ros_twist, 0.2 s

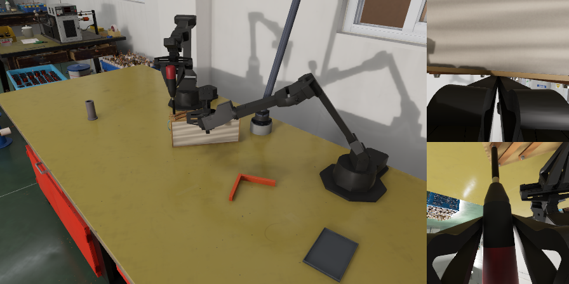R 363 -166 265, 54 55 -63, -70 71 1, 36. L 270 -75 135, -58 -75 -31, 79 -61 -1, 0. Camera 1002 781 664, -58 -64 -50, -74 67 1

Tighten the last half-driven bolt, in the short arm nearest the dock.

right_twist: {linear: {x: 0.000, y: 0.000, z: 0.000}, angular: {x: 0.00, y: 0.00, z: 0.00}}
right_gripper: {position: 0.025}
left_twist: {linear: {x: 0.000, y: 0.000, z: 0.000}, angular: {x: 0.00, y: 0.00, z: 0.00}}
left_gripper: {position: 0.000}
